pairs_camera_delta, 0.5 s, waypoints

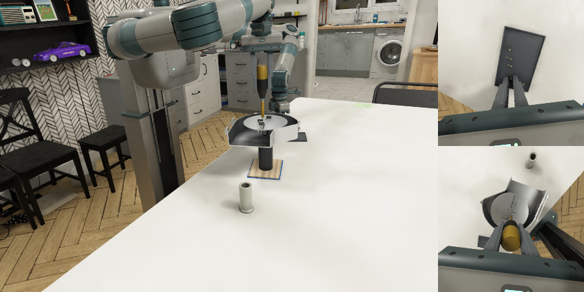R 148 -206 1011, 8 90 42, -99 3 12, 36. L 282 -56 1385, 7 91 42, 19 40 -90, 12. Base. Camera 563, -8 -91 -42

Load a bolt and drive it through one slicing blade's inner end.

R: position x=+1 y=+1 z=-1 rotation rx=+0.0 ry=+0.0 rz=-0.1 grip=-10 | L: position x=+0 y=+1 z=+0 | base forward=+0 left=+0 turn_left=+0.0
